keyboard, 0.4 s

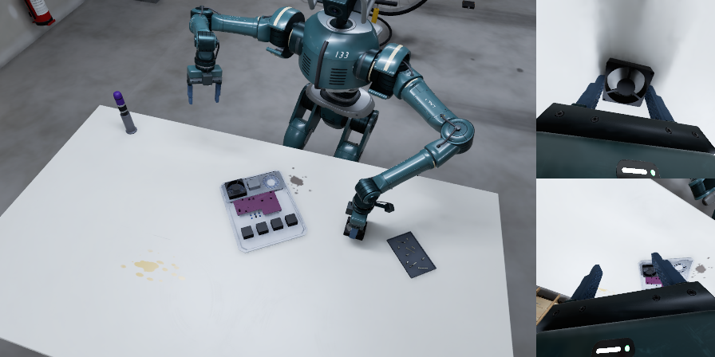R -228 868 1049, -14 97 -19, 92 20 34, 84. L 302 1114 672, 0 100 0, -35 0 -93, 67. Base. Camera 1136, 0 78 62, 100 0 0

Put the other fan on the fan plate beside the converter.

L> r29 w1 x12
